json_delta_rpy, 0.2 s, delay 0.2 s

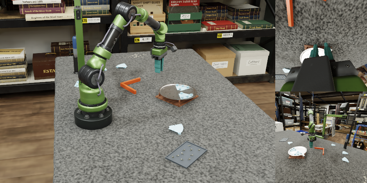R 377 275 872, 0 -1 -100, 64 77 0, 23. Camera -90 -1337 1534, 19 88 -43, 98 -21 1

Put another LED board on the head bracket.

{"arm": {"position": {"x": -35.8, "y": 27.0, "z": 1.2}, "rotation": {"roll": 0.0, "pitch": 0.0, "yaw": -0.5}}}
